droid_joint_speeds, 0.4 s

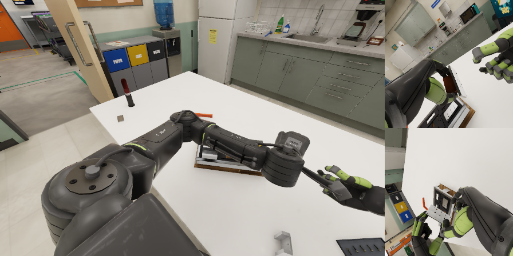R joints 62 47 -67 101 98 -41 113, 522 -38 200, 1 100 0, 51 0 -86, 28, tips 16 17 106, 16 77 108, 6 44 74, -10 40 66, -21 39 60. L joints 69 25 -77 120 9 -98 81, 519 41 199, 47 0 -88, -88 -6 -47, 41, tips 15 -18 124, 23 -74 125, 6 -75 125, -10 -43 56, -22 -42 51. Torso joints 367. Base. Head 45 42. Camera 83 58 583, 52 53 -67, 71 -71 0

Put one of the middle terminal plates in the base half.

[0.00, 0.00, 0.00, 0.00, 0.00, 0.00, 0.00, 0.70, 0.000, 0.000, 0.000, 0.000, 0.000, 0.000, 0.000, 0.000, 0.000, 0.000, 0.000, 0.000, 0.000, 0.000, 0.000, 0.02, -0.22, -0.05, -0.16, -0.09, 0.02, -0.06, 0.72, 0.000, 0.000, 0.000, 0.000, 0.000, 0.000, 0.000, 0.000, 0.000, 0.000, 0.000, 0.000, 0.000, 0.000, 0.000, 0.000, 0.000, 0.000, 0.000, 0.00, 0.00]
